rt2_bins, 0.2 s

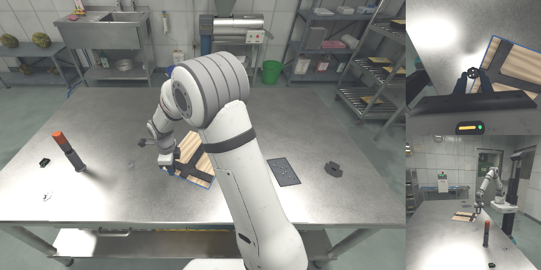R 486 277 91, 0 -7 -100, 100 -5 0, 29. Base. Head 0 43. Camera 6 151 731, 73 1 -69, 1 -100 0

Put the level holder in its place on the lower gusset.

0 136 98 124 128 128 99 255 128 128 128 128 128
